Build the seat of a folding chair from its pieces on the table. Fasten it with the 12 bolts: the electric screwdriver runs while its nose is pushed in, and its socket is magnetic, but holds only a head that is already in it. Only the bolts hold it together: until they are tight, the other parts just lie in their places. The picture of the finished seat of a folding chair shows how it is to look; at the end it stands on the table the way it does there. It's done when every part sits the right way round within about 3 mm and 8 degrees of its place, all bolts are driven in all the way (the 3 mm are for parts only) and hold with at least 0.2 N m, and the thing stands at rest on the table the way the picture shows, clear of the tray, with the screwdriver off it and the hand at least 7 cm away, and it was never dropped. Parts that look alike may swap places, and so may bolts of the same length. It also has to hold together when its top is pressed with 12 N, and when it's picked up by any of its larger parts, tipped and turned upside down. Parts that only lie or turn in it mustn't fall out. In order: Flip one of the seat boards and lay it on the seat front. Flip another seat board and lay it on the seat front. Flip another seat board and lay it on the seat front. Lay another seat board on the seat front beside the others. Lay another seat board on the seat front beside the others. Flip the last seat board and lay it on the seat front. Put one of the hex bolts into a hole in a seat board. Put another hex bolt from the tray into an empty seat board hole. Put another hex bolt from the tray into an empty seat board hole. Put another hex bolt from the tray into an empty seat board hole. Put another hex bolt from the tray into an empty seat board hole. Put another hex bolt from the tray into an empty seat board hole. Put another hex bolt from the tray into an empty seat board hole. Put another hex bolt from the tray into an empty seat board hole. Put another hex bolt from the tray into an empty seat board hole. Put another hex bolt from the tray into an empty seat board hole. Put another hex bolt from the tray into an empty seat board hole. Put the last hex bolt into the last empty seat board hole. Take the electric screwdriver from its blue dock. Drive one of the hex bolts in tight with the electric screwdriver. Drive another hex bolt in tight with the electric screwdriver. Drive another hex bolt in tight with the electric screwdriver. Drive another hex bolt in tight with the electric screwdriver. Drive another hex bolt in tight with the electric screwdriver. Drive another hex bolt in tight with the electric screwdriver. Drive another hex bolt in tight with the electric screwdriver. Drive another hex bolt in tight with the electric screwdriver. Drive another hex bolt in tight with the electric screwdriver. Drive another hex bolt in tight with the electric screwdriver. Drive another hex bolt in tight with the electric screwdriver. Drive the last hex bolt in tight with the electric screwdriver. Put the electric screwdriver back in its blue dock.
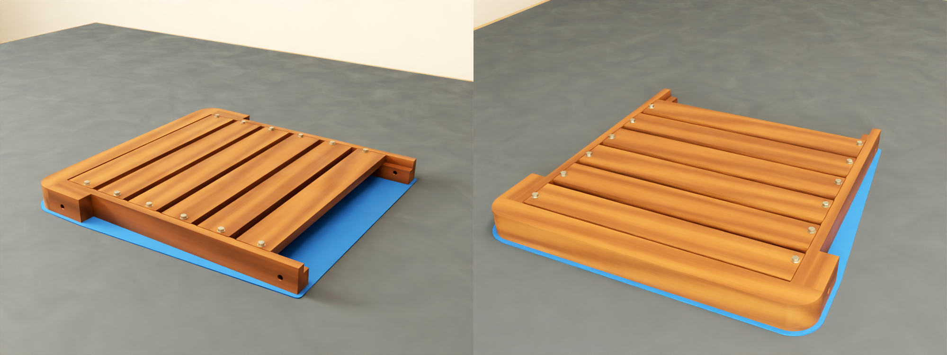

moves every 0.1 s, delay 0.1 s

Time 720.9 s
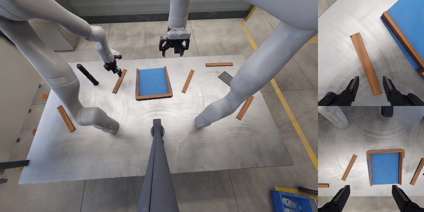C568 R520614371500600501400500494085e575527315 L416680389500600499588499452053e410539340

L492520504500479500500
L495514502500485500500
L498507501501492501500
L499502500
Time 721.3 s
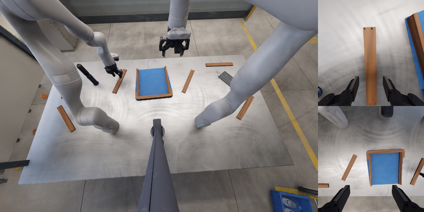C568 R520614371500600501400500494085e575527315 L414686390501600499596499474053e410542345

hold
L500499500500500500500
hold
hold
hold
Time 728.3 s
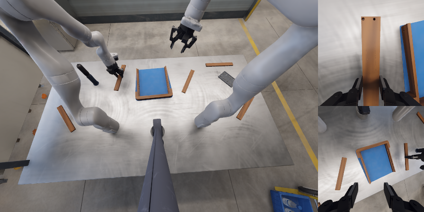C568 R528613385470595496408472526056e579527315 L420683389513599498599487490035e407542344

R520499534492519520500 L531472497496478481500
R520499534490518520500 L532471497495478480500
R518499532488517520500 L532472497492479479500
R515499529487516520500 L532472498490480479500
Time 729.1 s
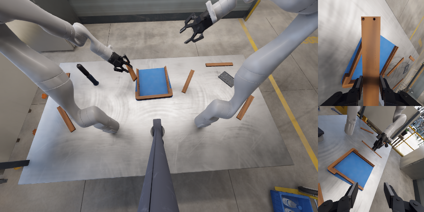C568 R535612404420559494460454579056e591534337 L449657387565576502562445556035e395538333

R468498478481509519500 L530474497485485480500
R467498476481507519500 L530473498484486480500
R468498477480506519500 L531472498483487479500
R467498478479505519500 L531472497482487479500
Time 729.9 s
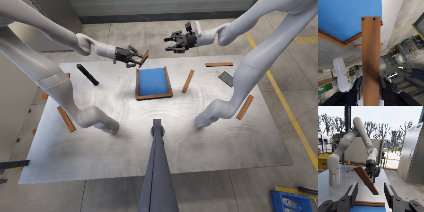C568 R510610387401509492492493599056e594539348 L474635385594534504509463593035e388542339

R491500493494502506500 L530471496480495480500
R496500496 L528472497480496481500
R500500499 L522477497483497484500
L516485498488498488500
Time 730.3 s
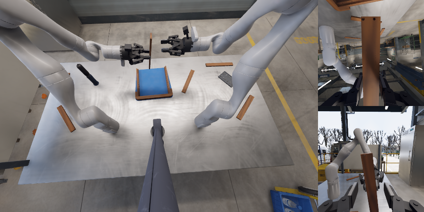C568 R506610385400501494494500600056e595542352 L486622384600507505496492600035e386548346

L509492498494498493500
L504497499498499497500
hold
hold
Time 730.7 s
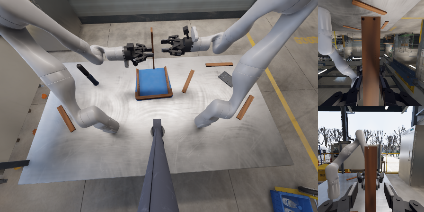C568 R506610385400501494494500600056e595541352 L489619384600499506494500600035e385551350

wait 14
R499500500
R496500499
R491500499499500500490
R484499499
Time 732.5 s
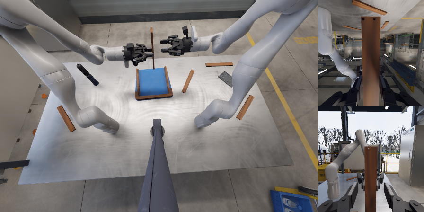C568 R505610385400501494494500600056e595541352 L489619384600499506494500600035e385551350

R480499499
R480499498
R483499499
R489500499
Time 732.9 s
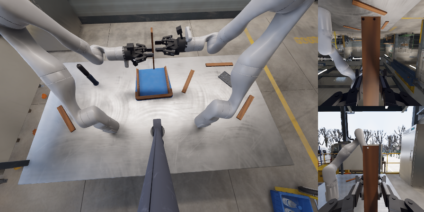C568 R497610384400501494494501600046e591541353 L489619384600499506494500600035e385551350

R495500499
R498500500
hold
R500500500
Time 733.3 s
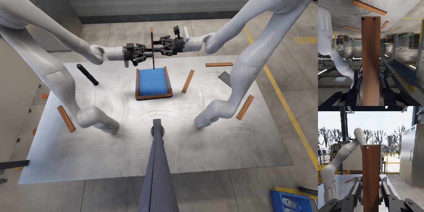C568 R495610384400501494494501600046e590541353 L489619384600499506494500600035e385551350

R501500500500500500477
hold
hold
hold
hold
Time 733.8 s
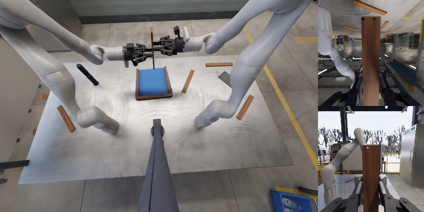C568 R495610384400501494494501600035e590541353 L489619384600499506494500600035e385551350

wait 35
L500500500500500500518
hold
hold
hold
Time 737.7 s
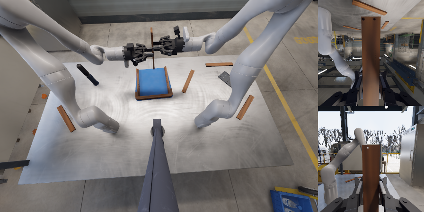C568 R495610384400501494494501600034e590541353 L489619384600499506494500600051e385551350

hold
hold
R499503499500500498500 L496500500
R498510497500500494500 L488500499
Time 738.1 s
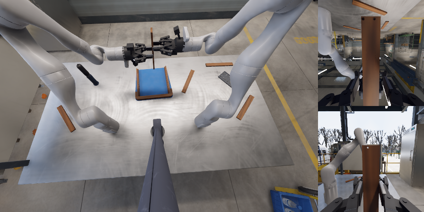C568 R495610384400502494494501600034e590541353 L489619383600499506494500600053e385551350

R496520493500499488500 L475502497501500501500
R494531488501498480500 L463505493502501504500
R491539484501498475500 L454510488503501507500
R491542483501499472500 L453515482505502510500
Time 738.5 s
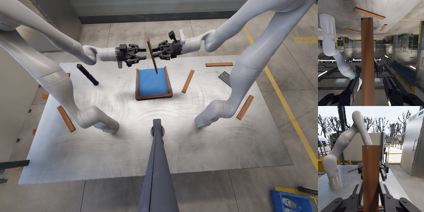C568 R493620380403522492492502600034e586538348 L477621381600503506494498600053e381549346

R491542484501499472500 L456518480506503512500
R492538486501499474500 L460518481506503512500
R492536487501498476500 L462517482505502512500
R493533488501498478500e474495483 L465516482505502511500
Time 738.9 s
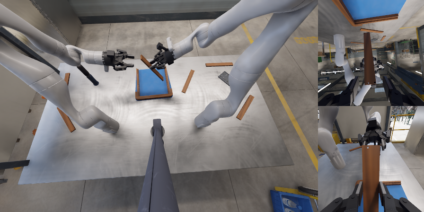C568 R488640373420560489491505599034e576533336 L456629372598521505497488599053e378543332

R494531489501499479500e468497484 L467515482505503511500
R495530488501499480500e467499485 L468514483505503510500
R495528489501498481500e466501488 L469514484505502510500
R495527490501498481500e464503489 L469514485505502510500
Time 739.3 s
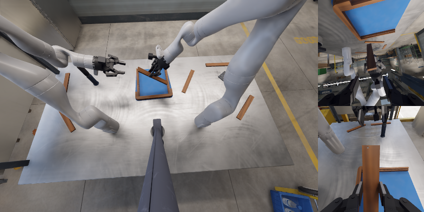C568 R486653368441580488490507599034e562532331 L443635365594534505502481598053e378539324

R494527490501499481500e460506489 L468514484504502510500
R494528488500498480500e454509488 L467514484504503510500
R494529487500498480500e448513485 L467515483505503511500
R494532486500498478500e441519483 L465516483505503511500
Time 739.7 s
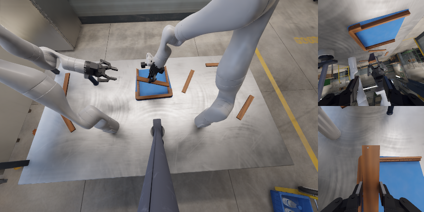C568 R483664364465593487490510599034e543536326 L429641358588547505508475596053e378537318

R495536485500498477500e437526483 L461517481504503512500
R495538486500498476500 L458518481504504513500
R496538488500498479500 L456518479505505514500
R497534490500498483500 L455519478505506514500
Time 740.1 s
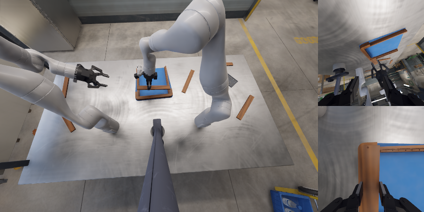C568 R481679358497599487491513599034e518548321 L412648350579561505517470594053e379535312

R499525494499499490500 L454520477505506514500
R499515497 L453520477505506515500
R500506500 L451520477504506515500e498498488
R501502500500500500500 L450520477503507515500
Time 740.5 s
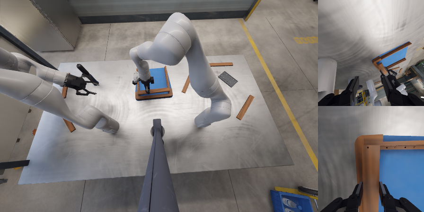C568 R480687356506599486491514599034e510555321 L392657340565575504531468590053e378534307

L451520477503507515500
L452519478503507515500
L452519477503507515500
L452520477502508515500
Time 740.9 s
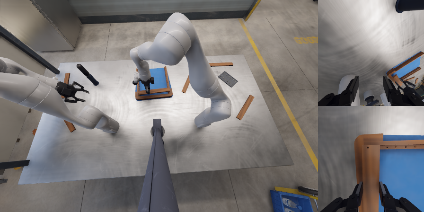C568 R480687357506599486491514599034e511555321 L372665330549587503546471584053e376534304

L452521477501508515500
L453521477501508515500
L452520477501508515500
L451520478501508514500
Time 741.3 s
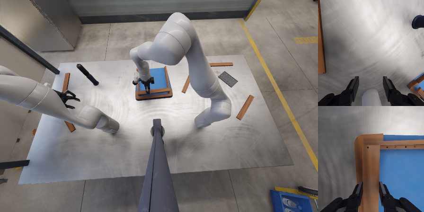C568 R480686357506599486491514599034e511555321 L352674320531595500560481578053e373536303

L450519477501508515500
L451519476501508515500
L453518479501507514500
L457517482501507513500
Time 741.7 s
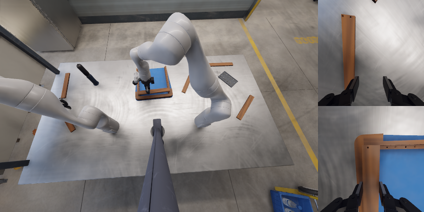C568 R480686357506599486491514599034e511555321 L332682310512599500571492570053e366539300

L467513486500505511500
L479508490500503507500
L490503496500502504500
hold
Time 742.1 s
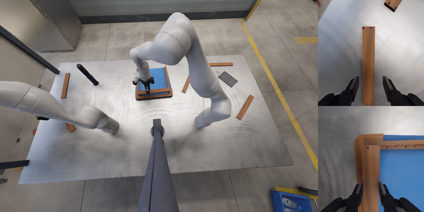C568 R480686357506599486491514599034e511555321 L322686306502600500575499566053e363540298

L500500501
hold
L500500500
hold
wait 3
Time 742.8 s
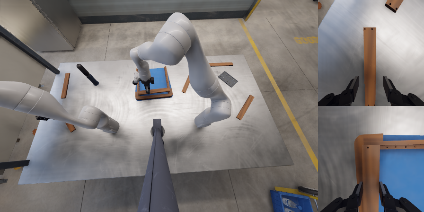C568 R480686357506599486491514599034e511555321 L322686306501600500575500566053e363540298

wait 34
R500502500 L500502500
R501507500 L500507499
R502511500 L501515498
R501512501 L500521498
R499509501499499500500 L500522498
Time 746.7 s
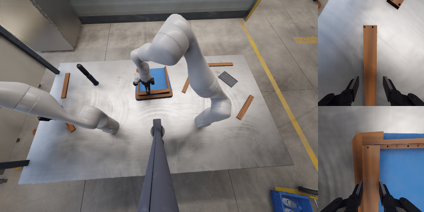C568 R481690357506599486491514599034e509557322 L322692305501600500575500566053e358543299

R498505500 L500519499
R497501500500500501500 L500514500
R498501500500500502500 L500508501
R500502500500500502500 L500504500
